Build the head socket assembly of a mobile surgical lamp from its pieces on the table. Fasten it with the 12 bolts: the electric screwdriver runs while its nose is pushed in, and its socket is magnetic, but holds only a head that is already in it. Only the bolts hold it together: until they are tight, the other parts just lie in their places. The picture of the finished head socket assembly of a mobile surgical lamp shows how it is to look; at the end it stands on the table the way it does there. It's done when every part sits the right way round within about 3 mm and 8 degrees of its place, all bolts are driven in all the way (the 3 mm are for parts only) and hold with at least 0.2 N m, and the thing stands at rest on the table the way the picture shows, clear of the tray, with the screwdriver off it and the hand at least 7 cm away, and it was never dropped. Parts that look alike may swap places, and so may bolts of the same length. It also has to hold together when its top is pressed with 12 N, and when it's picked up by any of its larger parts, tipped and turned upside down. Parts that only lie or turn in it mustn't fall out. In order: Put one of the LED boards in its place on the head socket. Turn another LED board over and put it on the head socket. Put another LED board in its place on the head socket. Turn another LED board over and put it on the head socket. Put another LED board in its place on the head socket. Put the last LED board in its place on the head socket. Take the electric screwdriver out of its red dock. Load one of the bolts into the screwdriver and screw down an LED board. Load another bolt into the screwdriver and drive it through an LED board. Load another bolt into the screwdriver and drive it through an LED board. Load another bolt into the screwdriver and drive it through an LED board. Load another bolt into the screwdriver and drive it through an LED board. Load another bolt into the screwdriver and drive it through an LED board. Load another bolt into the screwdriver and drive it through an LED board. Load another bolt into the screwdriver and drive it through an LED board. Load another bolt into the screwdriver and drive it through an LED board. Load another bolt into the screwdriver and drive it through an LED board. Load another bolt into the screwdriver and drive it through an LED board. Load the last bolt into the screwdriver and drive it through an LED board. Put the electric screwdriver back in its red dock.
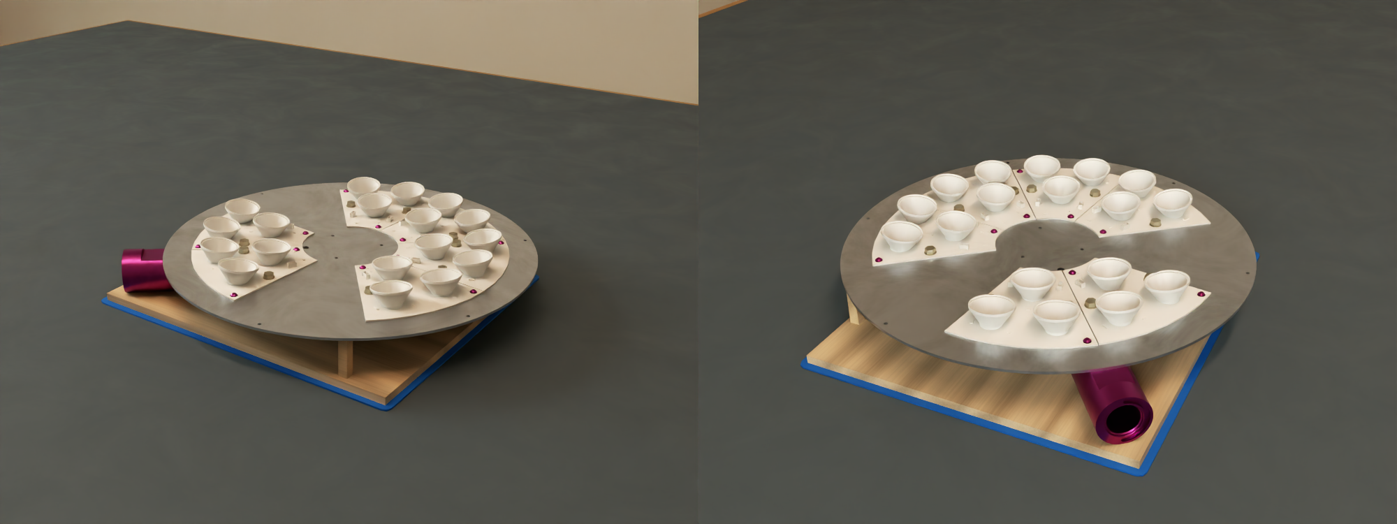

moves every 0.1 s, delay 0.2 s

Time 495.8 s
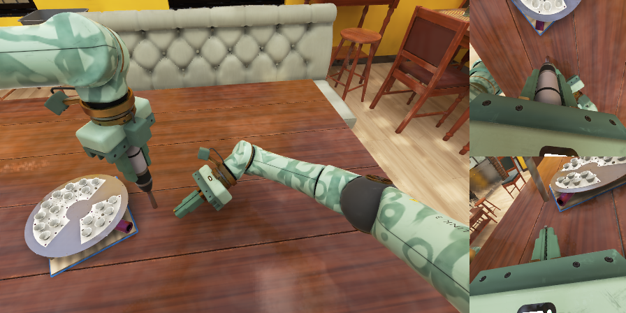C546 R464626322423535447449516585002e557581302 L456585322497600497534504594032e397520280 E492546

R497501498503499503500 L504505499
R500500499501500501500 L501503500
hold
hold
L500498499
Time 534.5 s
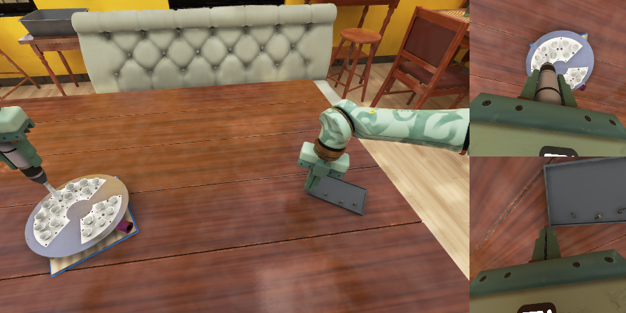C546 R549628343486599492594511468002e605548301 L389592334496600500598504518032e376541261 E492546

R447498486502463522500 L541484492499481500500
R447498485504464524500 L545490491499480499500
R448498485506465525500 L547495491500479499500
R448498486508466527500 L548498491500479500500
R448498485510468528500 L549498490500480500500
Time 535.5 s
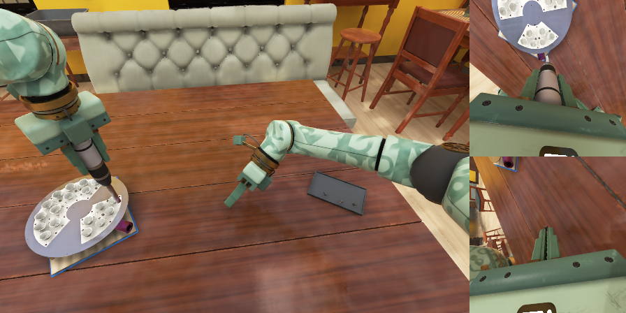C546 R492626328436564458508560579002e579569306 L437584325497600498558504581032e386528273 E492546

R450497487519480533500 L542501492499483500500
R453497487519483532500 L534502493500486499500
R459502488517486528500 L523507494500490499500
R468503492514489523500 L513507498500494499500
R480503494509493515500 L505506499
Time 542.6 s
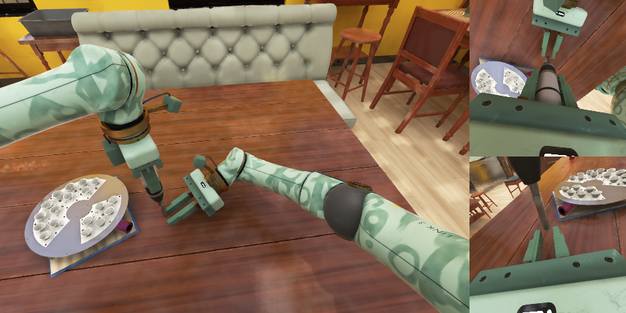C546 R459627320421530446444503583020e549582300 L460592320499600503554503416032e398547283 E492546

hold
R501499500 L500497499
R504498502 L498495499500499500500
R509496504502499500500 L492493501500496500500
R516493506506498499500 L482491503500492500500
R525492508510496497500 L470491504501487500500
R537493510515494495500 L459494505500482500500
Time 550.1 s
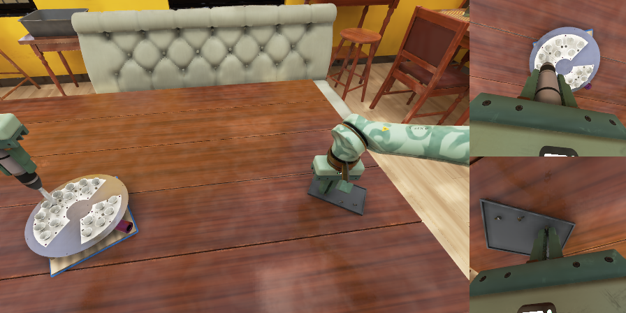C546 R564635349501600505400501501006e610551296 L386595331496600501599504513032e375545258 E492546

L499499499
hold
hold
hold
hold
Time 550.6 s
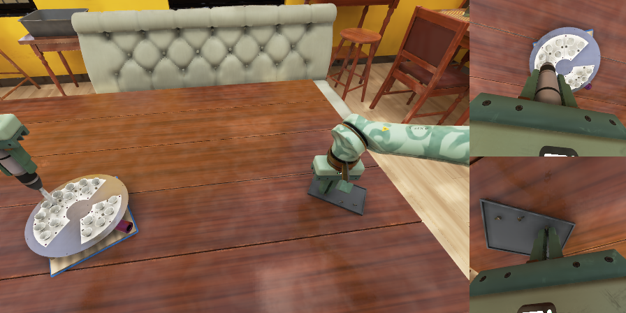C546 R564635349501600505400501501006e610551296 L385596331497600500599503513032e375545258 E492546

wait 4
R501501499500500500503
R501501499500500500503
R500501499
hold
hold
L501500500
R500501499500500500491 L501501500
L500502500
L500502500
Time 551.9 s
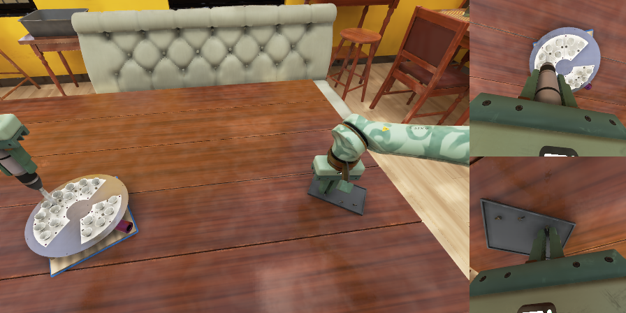C546 R564635349501600505400501501000e610551296 L386596331497600500599503513032e375545259 E492546

L500504500
hold
L500503499
L500504499
hold
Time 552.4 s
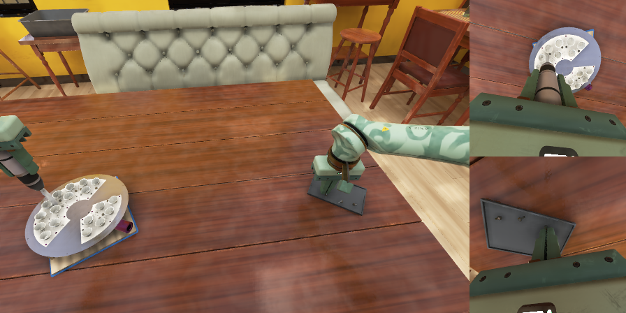C546 R564635350501600505400501501002e610551296 L385597332496600500599504513032e375545259 E492546

L501503500
L500503500500500500500
hold
hold
hold
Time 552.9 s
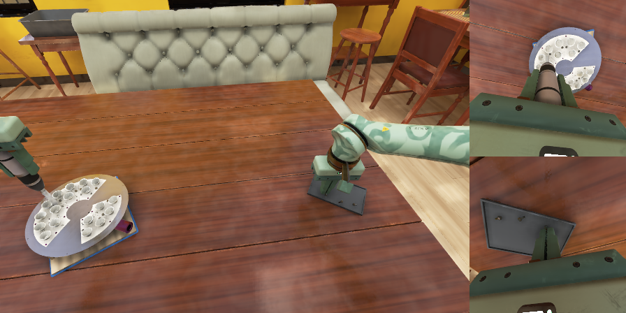C546 R564635350501600505400501501002e610551296 L386597332496600500599504513032e375546259 E492546

hold
L500504500
hold
L500503499
L500503499
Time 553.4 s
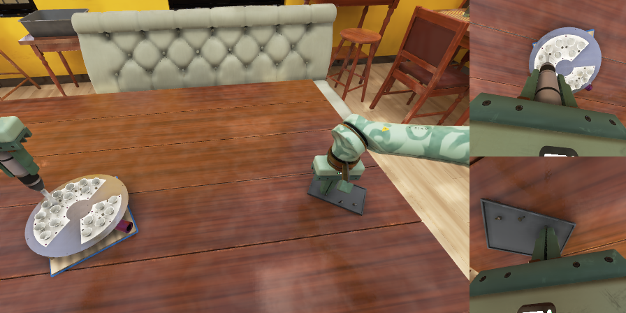C546 R564635350501600505400501501002e610551296 L385597332496600500599504513032e375546259 E492546

hold
hold
hold
hold
L500504499
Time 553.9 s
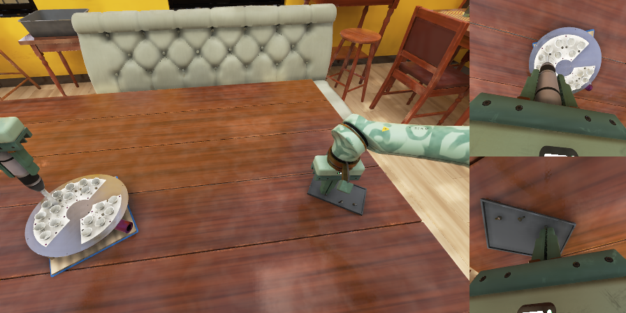C546 R564635349501600505400501501002e610551296 L385597332496600501599504513032e375546259 E492546

hold
hold
hold
hold
L500504500
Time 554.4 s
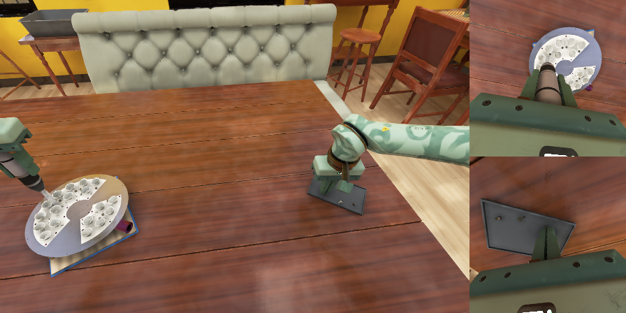C546 R564635349501600505400501501002e610551296 L385598331496600501599504513032e375546259 E492546

hold
hold
hold
hold
hold
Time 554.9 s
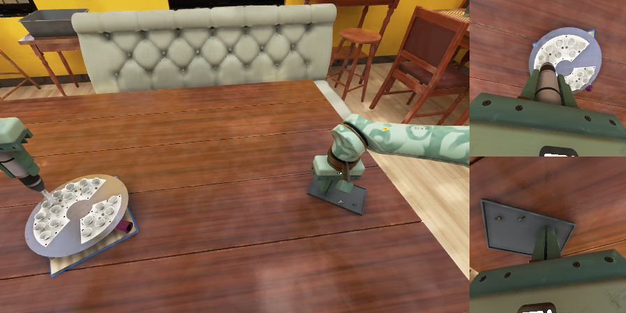C546 R564635349501600505400501501002e610551296 L385598332496600500599504513032e375546259 E492546

hold
hold
hold
hold
hold
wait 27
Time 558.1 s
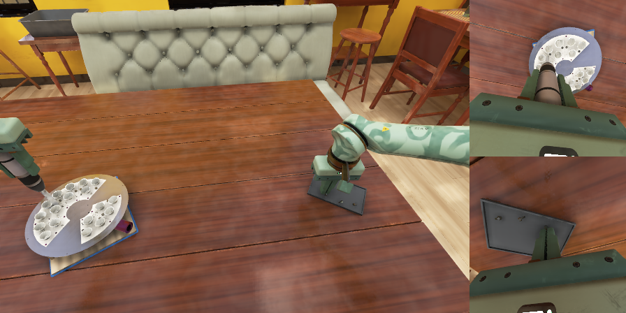C546 R564635349501600505400501501002e610551296 L385598332496600500599504513032e375546259 E492546

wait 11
R500498500 L500502499
R499495500500501500500 L500501499
R494490498499502502500 L500498499
R486486496496504504500 L500495499
R475486493493506506500 L504489499500498500500
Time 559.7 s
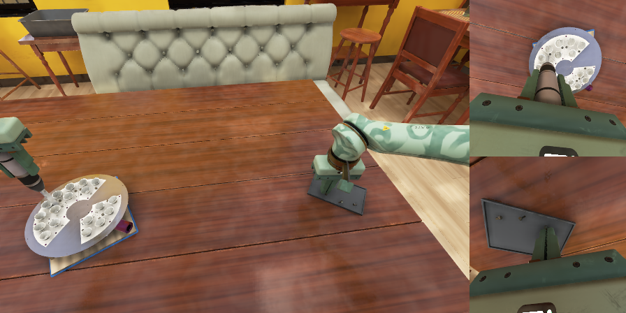C546 R564634349501600505400501502002e610551296 L385598331496600500599504513032e375546259 E492546

R463488489490509509500 L509480498500495500500
R455492486488512512500 L517476497500492500500
R449497485487513513500 L524476496500488500500
R446500485486513514500 L532480495500484500500
R445499486485514514500 L537485494500482500500
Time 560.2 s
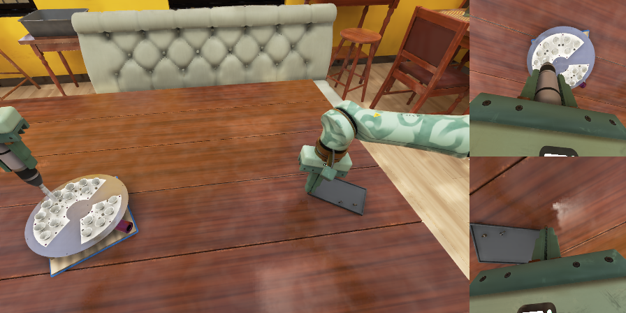C546 R549628345487599492402489517002e606551299 L389591331496600501598504520032e375542259 E492546

R445498486485514514500 L541490493499481499500
R446497486485513513500 L544494492499481499500
R446497486485512512500 L545498493500481500500
R446497486483512512500 L545499493500482500500
R446497486482511511500 L545499493500482499500e512488515
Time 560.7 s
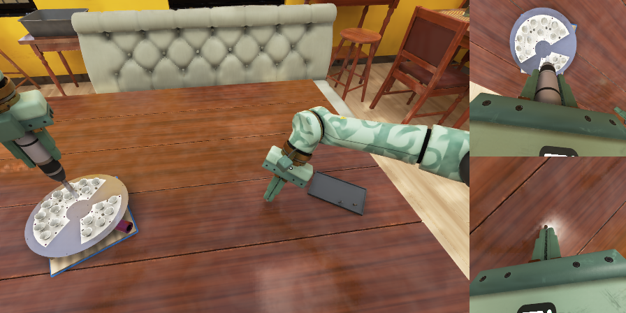C546 R519628337460587472414475545002e594561304 L409584328496600499586504551032e377536262 E492546

R446496486481510510500 L545499493500482500500
R446496486480509509500 L545499493500481500500
R446496486480509509500 L545498493500481500500
R447497486480509509500 L544498492500482499500
R448498487481509509500 L544498492500482499500
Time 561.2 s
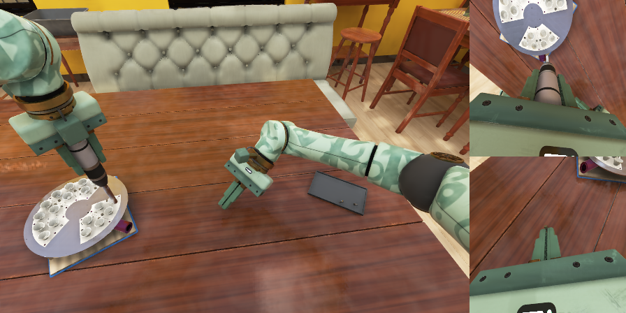C546 R490626329439564454430482569002e577572305 L433584324496600498563504577032e384530271 E492546

R454499489482508508500 L540500494500483500500
R462502491485507507500 L533503495500486500500
R473504493489505505500 L523505496500490500500
R483505495493503503500 L514507497500494500500
R492503498497502502500 L507506499
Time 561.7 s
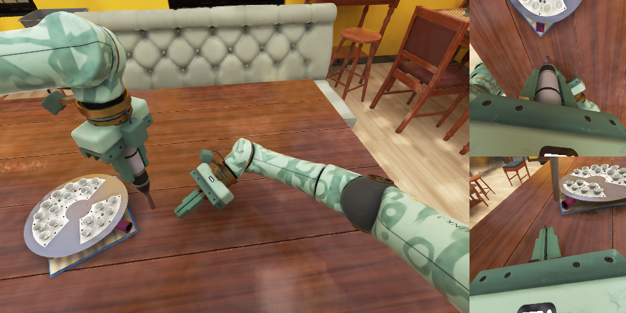C546 R463625321423534446443500582002e553582301 L456585321497600497534504594032e397525281 E492546

L502505499500499499500
R500501499500500500500 L500502499
hold
hold
hold
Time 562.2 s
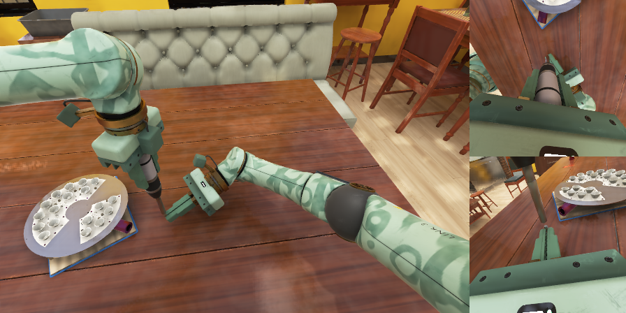C546 R459627320421530446444503583002e550583300 L458588321498600496530504595032e398526282 E492546

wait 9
L500500499
L501503499
L501505499
R500499500 L501504499
L500502499
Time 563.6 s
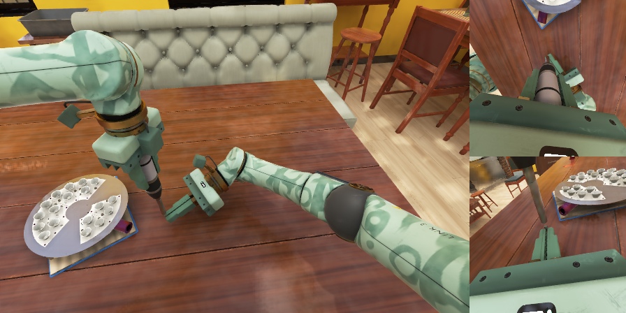C546 R459627320421530446444503583002e550583300 L458589321498600496530504595032e398527282 E492546

L500501499
L500501499500504500500
L500501499500515500500
L500500500500525500500
R500498499 L500500500501530500500
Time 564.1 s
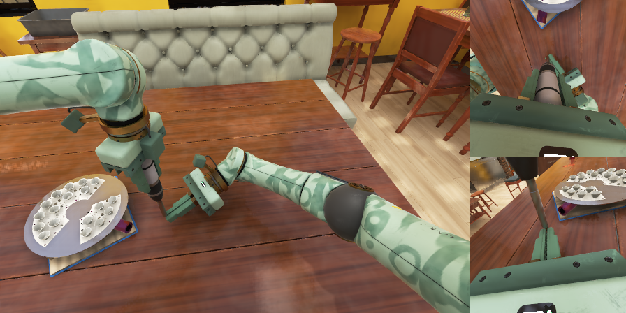C546 R459627320421530446444503583002e550583300 L459591321498600496532504595032e398528282 E492546

L501500499501530500500
L500500499500530500500
L500500500500530500500
L500500500500530500500
L501500500500529500500
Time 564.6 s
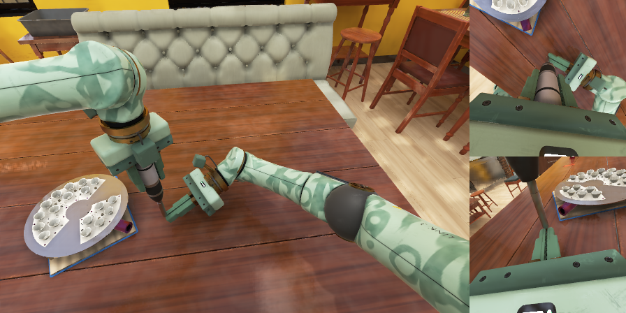C546 R459627320421530446444503583002e550583300 L459591321496600498576504565032e397533283 E492546

L501500499501529500500
L501500499501530500500
L500499500500530500500
L500499500500529500500
L500500500501529499500
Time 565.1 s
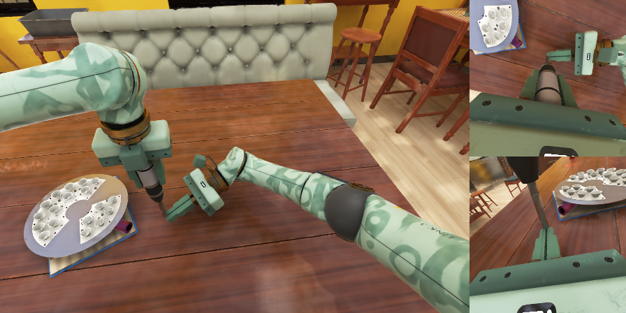C546 R459627320421530446444503583001e550583300 L460591321496600501599504514032e397539283 E492546

L500500499501530500500
L501499499501530500500
L501499500500530500500
L501499500500530500500
L501499499501530500500
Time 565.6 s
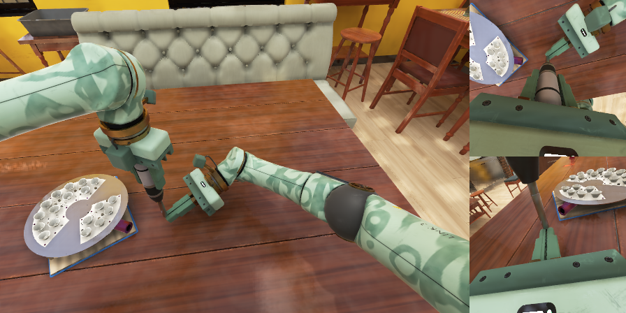C546 R459627320421530446444503583002e550583300 L460591320497600502591504459032e398544283 E492546

L501500499501529499500
L501499499500526499500
L501499500500515500500
hold
hold
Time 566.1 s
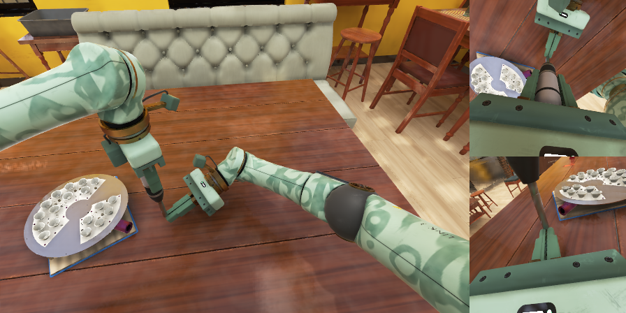C546 R459627320421530446444503583001e550583300 L461591320499600503557503418032e399549283 E492546

L500499499
hold
hold
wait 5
R500499499500500500519
hold
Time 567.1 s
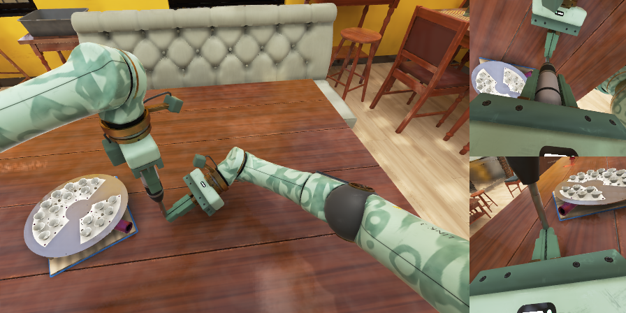C546 R459627320421530446444503583001e550583300 L461592320499600503553503415032e399549283 E492546

hold
hold
hold
hold
hold
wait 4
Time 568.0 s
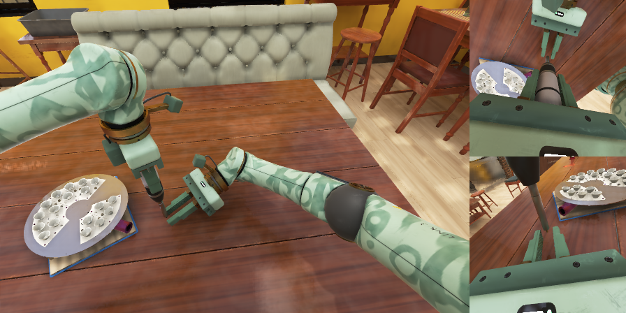C546 R459627320421530446444503583020e550583300 L461592320499600503553504416032e399549283 E492546

hold
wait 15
R502499500 L499497499
R504499502 L497495499500499500500
R509497504500500499500 L492493500500496500500
R517494505501500496500 L482492500500492500500
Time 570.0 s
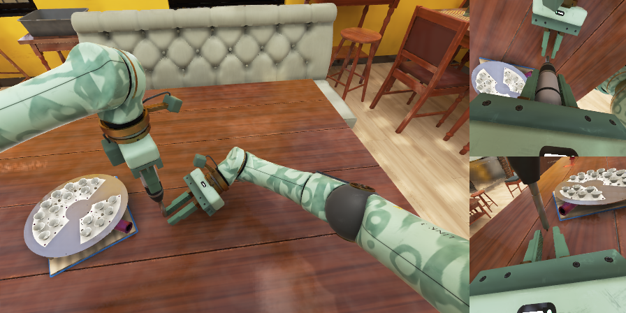C546 R460627320421530446444503583020e550583300 L460591320499600503554503416032e399549283 E492546

R527492506502501493500 L470492500500487500500
R536493506503502490500 L458494500500481500500
R544496505504503486536 L451497500500478500500
R550499504504503484500 L447498500500476500500
R554501505504503483500 L446498500500476500500
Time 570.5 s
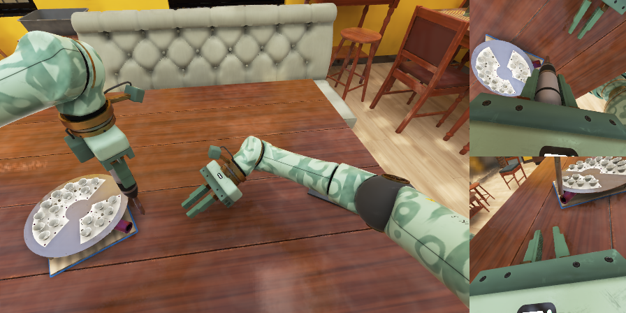C546 R474624324425542449447507585020e563580302 L445588320499600503572503431032e390546276 E492546

R555504505505503483500 L445497500500476501500
R555503505505503483500 L445498499500476501500
R555503504504503483500 L446499499500476501500
R556503505504503482500 L446499499500476500500
R557503506505503482500e529474494 L447500500500476500500
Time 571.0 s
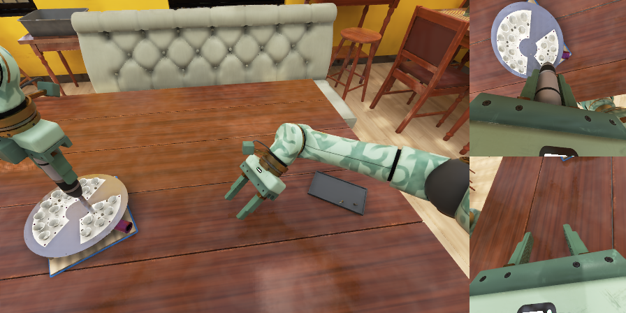C546 R503625327439568459457514589056e588570303 L415588321497600502595503470032e376544261 E492546

R557502506506504483500 L451501500501478501500
R557501506506505483500 L461503500501483501500
R557502505506505483500 L473504499500488501500
R558502506507505484500 L485503500500493501500
R558502506508505484500 L494502500
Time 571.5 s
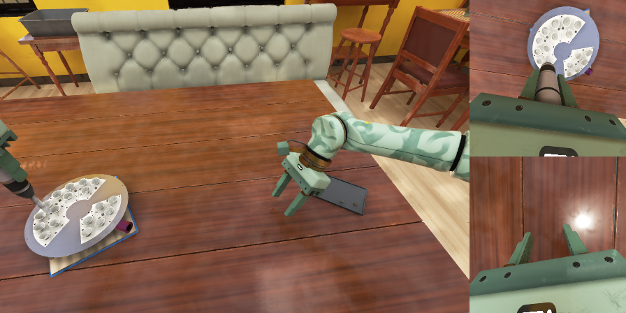C546 R534626331460588472469516594056e605558298 L389590321497600501600503508032e371543251 E492546

R558502506508506484500 L499500499500500500500
R557501506507506484500
R557500506507506484500
R555501506507505484500
R549503505507505486500
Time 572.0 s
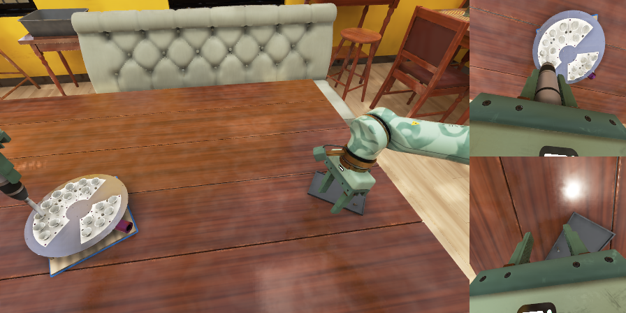C546 R565626334485598489484509598056e618550289 L386591321496600501599504512032e370544249 E492546

R538506505506504489500
R526510503504502492500
R515510501502501495500
R507508500
R502505500
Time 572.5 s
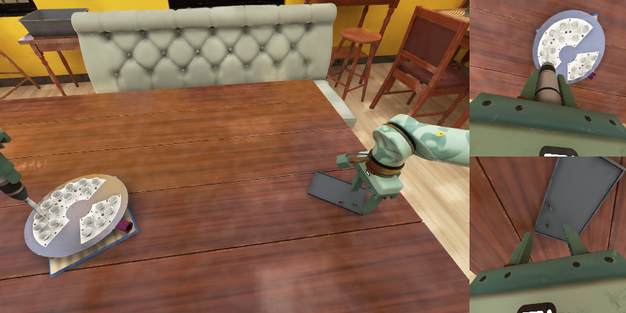C546 R586630337505600500492501600056e624548283 L387591321496600501599504512032e370544249 E492546

hold
R500501499
R500500499
hold
hold
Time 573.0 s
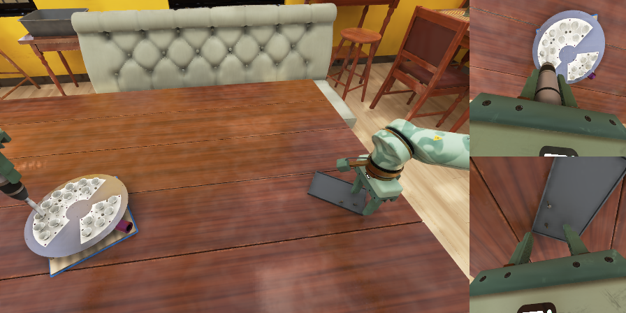C546 R587632337505600500492501600056e623549283 L387591321496600501599504512032e370544249 E492546

hold
hold
hold
hold
hold
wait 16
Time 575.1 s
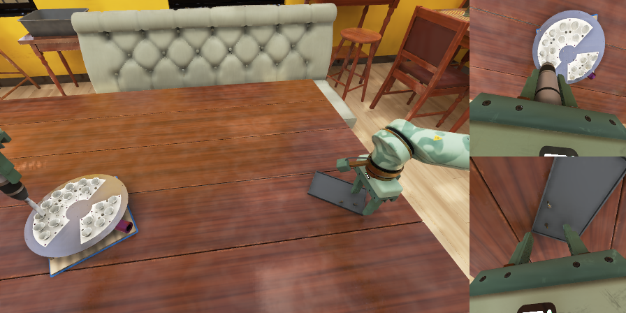C546 R587631337505600500492501600056e623549283 L387591321496600501599504512032e370544249 E492546

hold
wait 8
L500499499
L500502499
L501505499
L501506499
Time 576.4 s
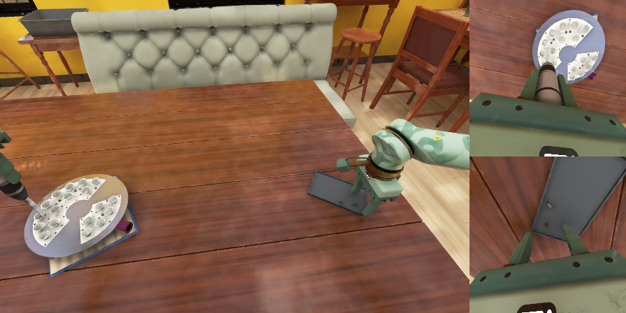C546 R587631337505600500492501600056e623549283 L387592321496600501599504512032e370544249 E492546

L500504500
L500502500
L500501499
hold
L501499499
